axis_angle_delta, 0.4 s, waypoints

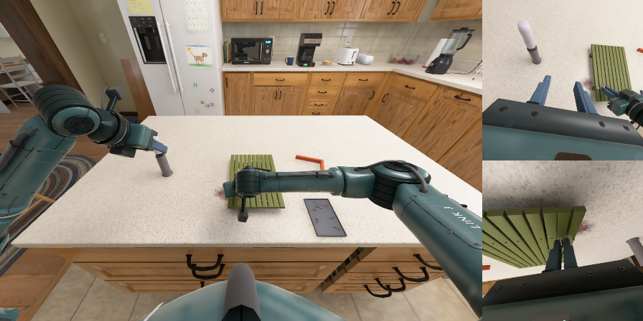R 509 17 59, 57 17 -80, -27 96 1, 6. L 491 246 262, 64 -11 -76, -17 -98 0, 45. Base. Head 0 39. Camera 115 0 520, 78 0 -63, 0 -100 0

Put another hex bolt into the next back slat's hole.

right position: 0.0 0.0 -0.1; gripper: 0.4
left position: 0.0 0.0 0.0
base: 0.0 0.0 0.0
head: -0.1 0.0
